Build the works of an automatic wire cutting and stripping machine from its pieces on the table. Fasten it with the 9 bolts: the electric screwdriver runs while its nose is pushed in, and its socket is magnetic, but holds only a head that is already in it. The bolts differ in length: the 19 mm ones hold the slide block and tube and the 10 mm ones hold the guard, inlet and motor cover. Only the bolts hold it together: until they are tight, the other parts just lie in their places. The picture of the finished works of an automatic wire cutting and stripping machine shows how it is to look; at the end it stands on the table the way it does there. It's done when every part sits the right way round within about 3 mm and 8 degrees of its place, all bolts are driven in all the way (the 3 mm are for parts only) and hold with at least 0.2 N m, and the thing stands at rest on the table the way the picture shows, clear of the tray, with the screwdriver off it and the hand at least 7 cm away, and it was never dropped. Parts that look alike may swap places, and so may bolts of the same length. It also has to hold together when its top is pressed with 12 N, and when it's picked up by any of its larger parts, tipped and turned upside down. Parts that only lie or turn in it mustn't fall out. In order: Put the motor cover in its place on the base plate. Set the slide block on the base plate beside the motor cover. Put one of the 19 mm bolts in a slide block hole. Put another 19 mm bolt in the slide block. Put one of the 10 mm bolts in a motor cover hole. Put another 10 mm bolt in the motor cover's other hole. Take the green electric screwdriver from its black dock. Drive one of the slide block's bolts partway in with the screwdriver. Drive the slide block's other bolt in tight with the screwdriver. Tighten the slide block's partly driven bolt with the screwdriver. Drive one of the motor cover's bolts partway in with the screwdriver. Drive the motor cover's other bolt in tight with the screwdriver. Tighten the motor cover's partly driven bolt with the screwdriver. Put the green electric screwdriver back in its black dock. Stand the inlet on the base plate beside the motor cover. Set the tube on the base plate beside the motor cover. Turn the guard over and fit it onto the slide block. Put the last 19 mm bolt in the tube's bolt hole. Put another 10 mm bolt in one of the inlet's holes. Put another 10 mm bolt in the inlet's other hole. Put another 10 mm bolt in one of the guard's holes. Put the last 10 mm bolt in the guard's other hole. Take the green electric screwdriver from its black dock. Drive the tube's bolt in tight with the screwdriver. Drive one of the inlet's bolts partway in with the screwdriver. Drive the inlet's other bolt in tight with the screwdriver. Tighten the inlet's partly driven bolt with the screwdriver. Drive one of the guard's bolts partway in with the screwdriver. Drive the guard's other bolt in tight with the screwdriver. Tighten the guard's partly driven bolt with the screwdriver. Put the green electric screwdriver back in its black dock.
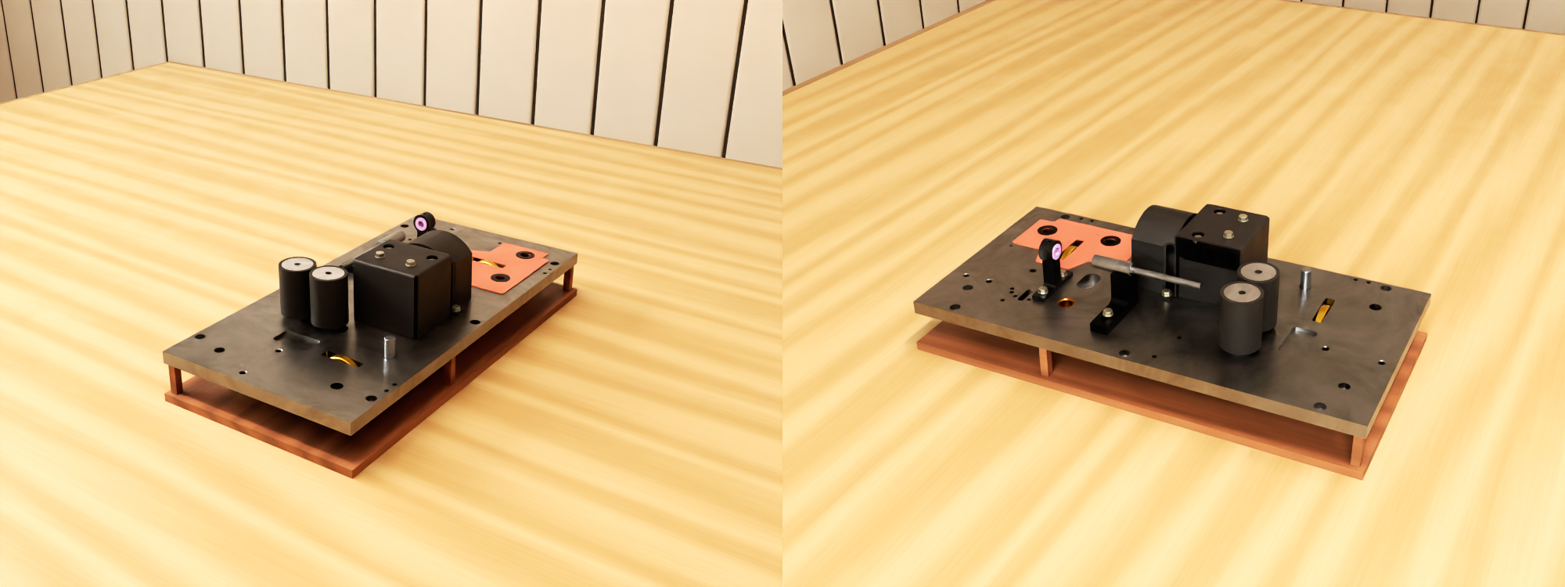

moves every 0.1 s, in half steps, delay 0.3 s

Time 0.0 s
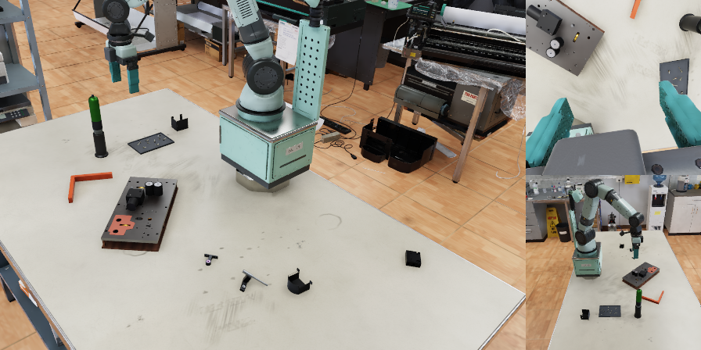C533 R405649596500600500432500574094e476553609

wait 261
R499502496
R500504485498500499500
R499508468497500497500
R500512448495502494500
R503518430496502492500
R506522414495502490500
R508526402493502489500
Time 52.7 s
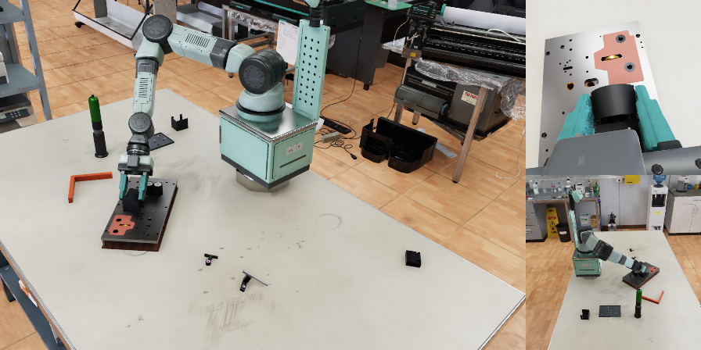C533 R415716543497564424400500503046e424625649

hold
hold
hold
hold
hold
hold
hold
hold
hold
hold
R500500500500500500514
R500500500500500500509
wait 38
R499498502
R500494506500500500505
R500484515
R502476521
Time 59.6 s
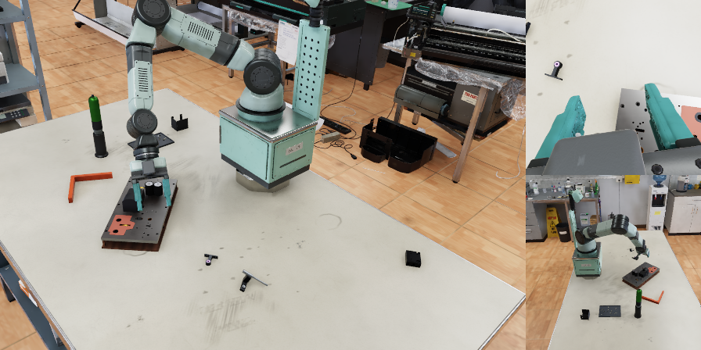C533 R440702514522577440404506471066e426598606

R587496443511482504500
R588496448511482504500
R589496450509482505500
R594496454509482505500
R592498460509482505503
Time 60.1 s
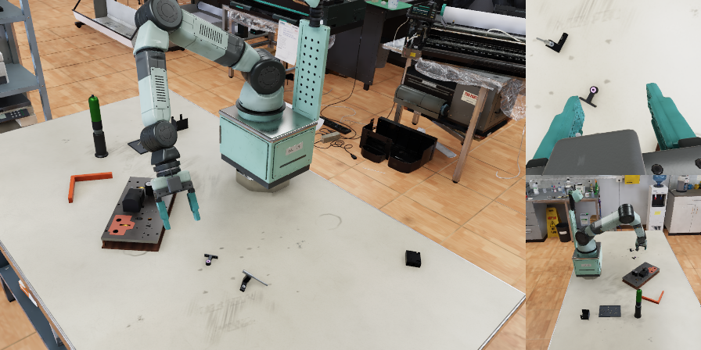C533 R462701497530583454411508455069e438591579

R598500462509480505500e581488429
R599500466508482507500
R597500472508484507500
R598502476508484507500
R599502479508482507500
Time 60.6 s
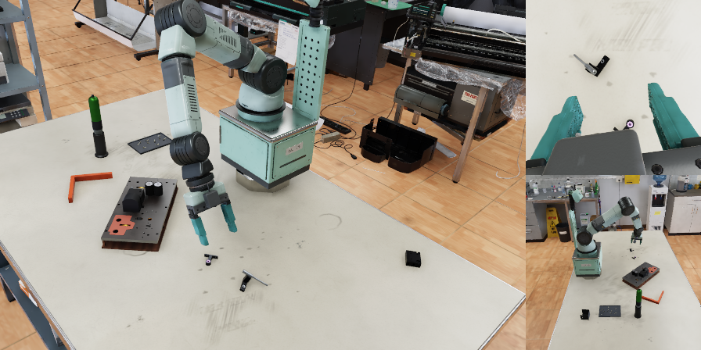C533 R487700485534588467420509441072e456588558

R602502484508482509500
R600504488506484508506
R601504492506484508504
R600504496506482508500
R601504500506484508500
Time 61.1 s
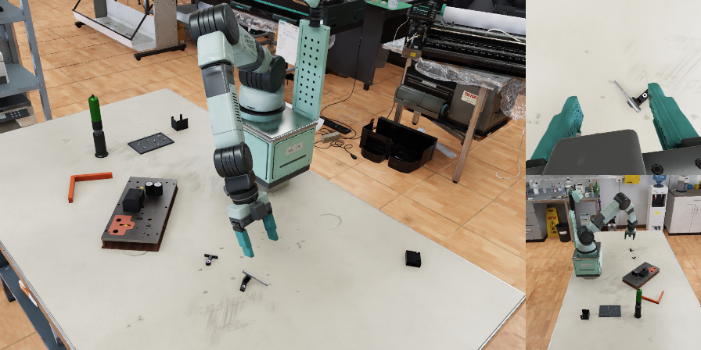C533 R513701479532592479429508430072e479587545

R601506505504484508500
R602508509504484508500
R601508513503484509500
R600506517503484509500
R600506521503484509505
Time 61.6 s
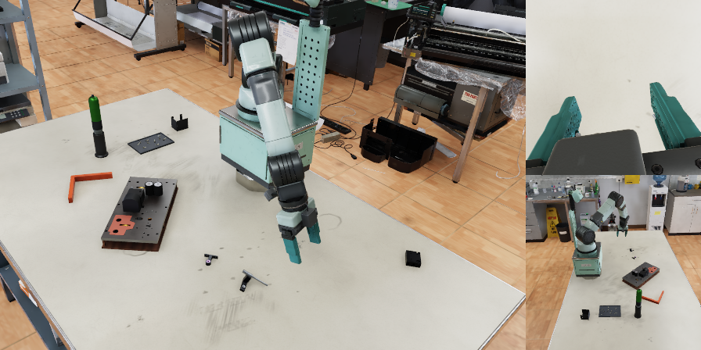C533 R541702478527595489440507420076e501589538

R596508522503484509503
R599508527501484509500
R599506531501484509500
R594508534501486509500
R595510538501486509500
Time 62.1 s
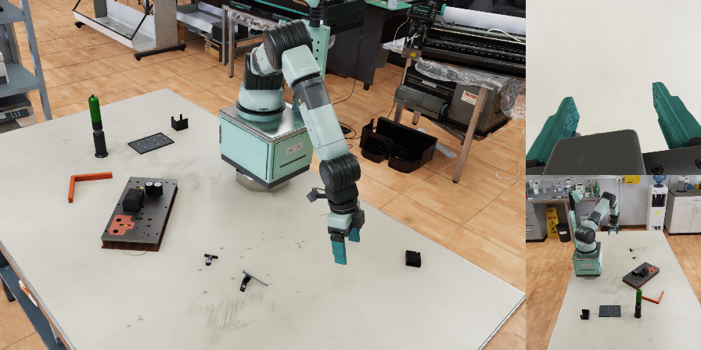C533 R567704483520598496452506412081e522593537

R594508542500486508500
R593508544500484508503
R590508547500484508500
R582510551500486508500
R582516553500486508500
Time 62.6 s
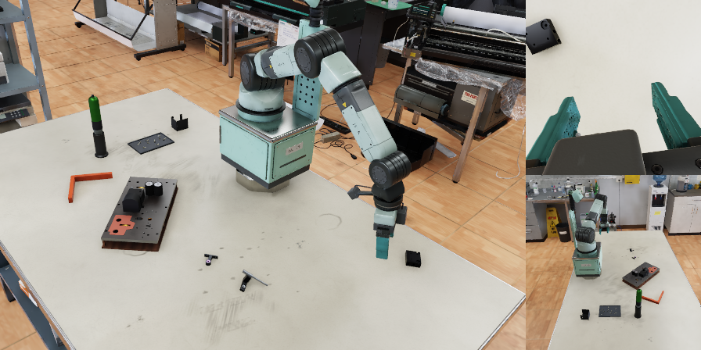C533 R593706492513599499465503407079e542598541

R568524544500488508500
R553536538498490506500
R536546526
R519550512500498500500
R509548505
